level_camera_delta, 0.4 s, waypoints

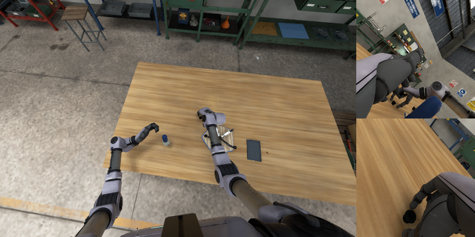R 183 871 348, 0 100 0, -46 0 89, 21, tips 15 21 125, 23 71 126, 5 44 74, -11 40 66, -27 37 60. L -127 708 165, 97 -8 -23, -21 20 -96, 0, tips 65 -96 79, 24 -81 105, 5 -84 111, -14 -78 106, -33 -69 91. Base. Camera 890, 0 93 36, 100 0 0

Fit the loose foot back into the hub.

R500505500500500500492t500508500i500495500m500500500r500500500l500500500 L500500500t500500500i500500500m500501500r500500500l500500500 B500500500
